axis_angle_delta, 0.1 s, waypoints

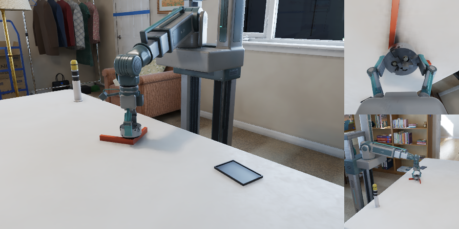R 557 205 43, 0 0 -100, -74 -67 0, 75. Base. Camera 1104 983 405, -66 -68 -31, -72 69 0

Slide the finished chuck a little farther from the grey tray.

position: 0.0 -0.1 1.0; rotation: 0.98 -0.19 0.00 0.3; gripper: 6.4
base: 0.0 0.0 0.0
